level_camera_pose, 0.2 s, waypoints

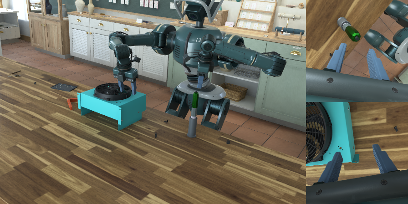R -94 556 1480, 13 97 22, 87 0 -50, 60. L 242 482 1433, -3 95 30, 16 -29 94, 42. Base. Camera 770, 2 38 92, 100 -5 0
R477639620513597522587500450060 L561621608497595530516471594042 B500500500

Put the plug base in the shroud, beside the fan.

L569620602500590543548462579040
